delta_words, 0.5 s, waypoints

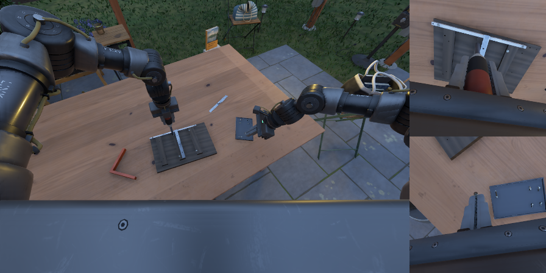R 203 626 378, -49 87 8, 7 -5 100, 2. L -168 598 430, -1 100 0, 94 1 34, 32. Base. Head 0 60. Camera 751, 0 87 50, 100 0 0

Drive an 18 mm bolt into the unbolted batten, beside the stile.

R left 44 up 27 near 56 tipaway 3 cw 3 tipleft 35 close 1 L left 1 down 6 tipaway 0 close 21 B500500500 E501500
